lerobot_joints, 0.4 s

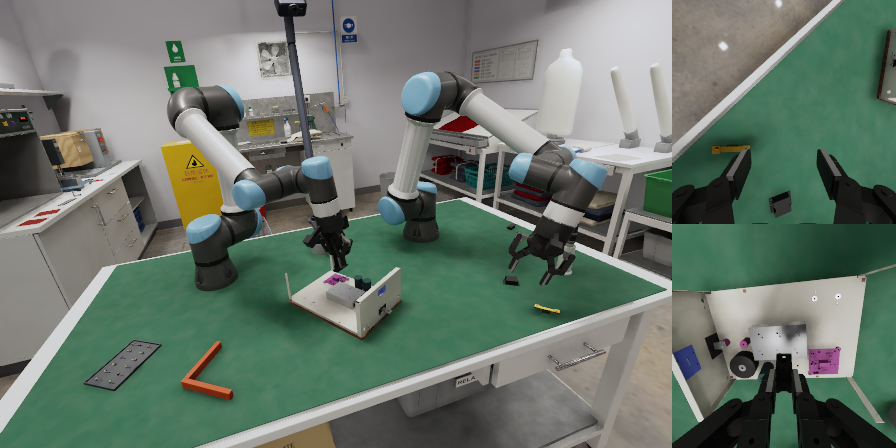R joints 33 2 121 127 85 -84, 367 -37 909, 2 12 -99, -89 -45 -8, 16. L joints -22 17 105 109 71 -67, 609 409 882, -7 -38 -92, -68 -66 32, 70. Camera 1167 -251 1360, -89 24 -38, 29 95 -8
{"right_j1.pos": 32.8, "right_j2.pos": 1.8, "right_j3.pos": 120.5, "right_j4.pos": 127.4, "right_j5.pos": 84.6, "right_j6.pos": -84.3, "right_grip.pos": 19, "left_j1.pos": -21.6, "left_j2.pos": 16.9, "left_j3.pos": 104.7, "left_j4.pos": 109.4, "left_j5.pos": 71.0, "left_j6.pos": -67.4, "left_grip.pos": 82}

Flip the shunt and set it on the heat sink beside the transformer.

{"right_j1.pos": 35.3, "right_j2.pos": 6.5, "right_j3.pos": 121.2, "right_j4.pos": 128.0, "right_j5.pos": 90.0, "right_j6.pos": -86.9, "right_grip.pos": 0, "left_j1.pos": -18.3, "left_j2.pos": 19.6, "left_j3.pos": 105.8, "left_j4.pos": 122.7, "left_j5.pos": 85.2, "left_j6.pos": -68.1, "left_grip.pos": 82}
